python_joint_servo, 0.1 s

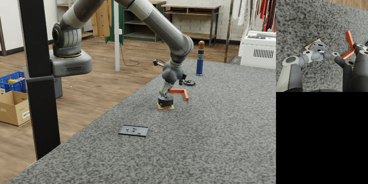R joints 73 47 33 95 -25 71 -98, 457 -320 841, 3 43 -90, 80 53 28, 6, tips 0 -16 159, 30 104 171, 0 13 160, -30 104 171. Torso joints 705. Base. Camera -204 -1452 1339, 38 85 -36, 91 -41 0
arm.servo_j([1.267, 0.826, 0.580, 1.655, -0.436, 1.247, -1.712])
arm.gripper.move(0.006)
arm.move_thumb(0.000, -0.016, 0.159)
arm.move_index(0.030, 0.104, 0.171)
arm.move_middle(0.000, 0.013, 0.160)
arm.move_ring(-0.030, 0.104, 0.171)
torso.move(0.705)
base.move(0.000, 0.000, 0.000)

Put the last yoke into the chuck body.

arm.servo_j([1.286, 0.805, 0.590, 1.726, -0.407, 1.192, -1.693])
arm.gripper.move(0.000)
arm.move_thumb(0.000, -0.010, 0.156)
arm.move_index(0.030, 0.096, 0.175)
arm.move_middle(0.000, 0.004, 0.156)
arm.move_ring(-0.030, 0.097, 0.175)
